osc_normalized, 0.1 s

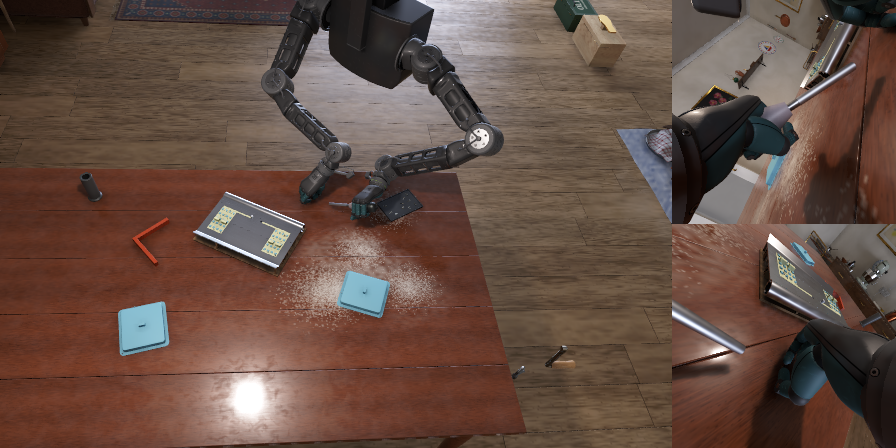R 461 129 -4, -2 -10 -99, 98 -21 0, 1, tips 17 35 106, 18 59 107, 6 43 74, -10 40 66. L 454 343 47, 55 40 -73, -83 22 -51, 0, tips 36 -63 103, 20 -35 72, 6 -34 71, -8 -31 65. Base. Camera 1365 851 1419, -50 -33 -80, -64 77 8

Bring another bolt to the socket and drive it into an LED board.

[0.000, 0.000, 0.000, 0.000, 0.000, 0.000, 1.00, 0.000, 0.000, 0.000, -0.002, -0.013, -0.003, 0.000, 0.000, 0.000, 0.000, 0.000, 0.000, 0.000, 0.000, 0.000, 0.000, 0.000, 0.000, 1.00, 0.000, 0.000, 0.000, 0.000, 0.000, 0.000, -0.007, 0.006, 0.000, 0.000, 0.000, 0.000, 0.000, 0.000, 0.000]
